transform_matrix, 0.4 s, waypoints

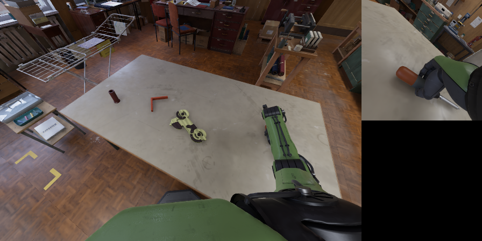R 438 -586 784, 0 -1 -100, -30 -95 1, 29, tips 15 24 124, 24 68 126, 6 68 125, -10 43 55. Base. Head -5 54. Camera 123 -7 1434, 59 -5 -81, -9 -100 0
matrix: 0.954 -0.298 -0.003 0.438 -0.298 -0.954 -0.007 -0.586 -0.001 0.007 -1.000 0.784; gripper: 0.029; thumb: 0.015 0.024 0.124; index: 0.024 0.068 0.126; middle: 0.006 0.068 0.125; ring: -0.010 0.043 0.055
base: 0.000 0.000 0.000
head: -0.086 0.941

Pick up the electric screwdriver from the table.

matrix: 0.941 -0.319 0.114 0.460 -0.308 -0.946 -0.104 -0.621 0.141 0.063 -0.988 0.840; gripper: 0.014; thumb: 0.018 0.052 0.114; index: 0.022 0.052 0.120; middle: 0.006 0.054 0.120; ring: -0.010 0.042 0.056
